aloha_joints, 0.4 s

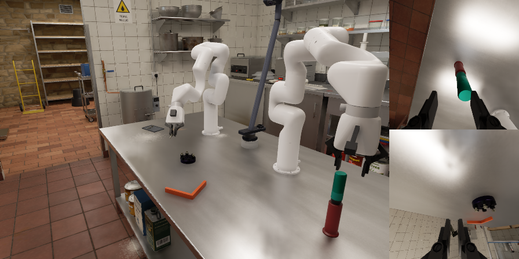R joints -2 -15 24 159 96 22 70, 421 -186 118, 42 47 -77, -71 71 4, 12. L joints 2 0 -61 112 1 68 -39, 303 737 254, 0 0 -100, 34 -94 0, 56. Camera 1022 1076 584, -48 -82 -31, -86 51 -2
[0.037, 0.007, -1.071, 1.961, 0.010, 1.180, -0.688, 0.63, -0.039, -0.270, 0.416, 2.780, 1.675, 0.381, 1.220, 0.14]

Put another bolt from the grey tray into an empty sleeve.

[0.037, 0.007, -1.071, 1.961, 0.010, 1.180, -0.689, 0.63, 0.068, -0.221, 0.503, 2.738, 1.954, 0.375, 1.402, 0.01]
